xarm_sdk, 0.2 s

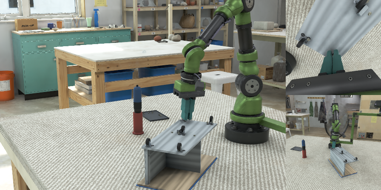R 316 43 149, 3 -11 -99, 99 -9 4, 6. Camera 1087 1149 540, -46 -85 -23, -88 48 -2
arm.set_servo_cartesian([316.3, 43.1, 148.9, 177.4, 6.0, 84.4])
arm.set_gripper_position(55)

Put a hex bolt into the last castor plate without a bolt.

arm.set_servo_cartesian([316.4, 43.2, 147.3, 177.4, 5.9, 84.4])
arm.set_gripper_position(1)
